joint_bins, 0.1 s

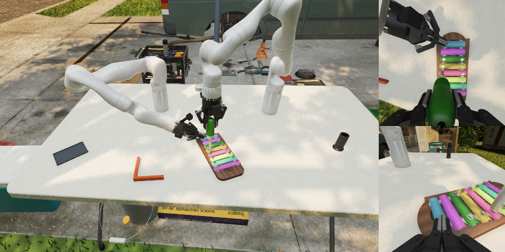R joints -41 81 -52 128 -43 9 153, 352 -73 44, -7 89 -46, 100 8 0, 0. L joints 26 38 -28 78 17 68 -79, 453 -23 198, 0 -1 -100, -41 91 0, 36. Camera 1209 -29 790, -78 -9 -62, -9 100 -3

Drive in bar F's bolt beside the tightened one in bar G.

128 128 128 128 128 128 128 0 128 128 128 128 128 128 128 78
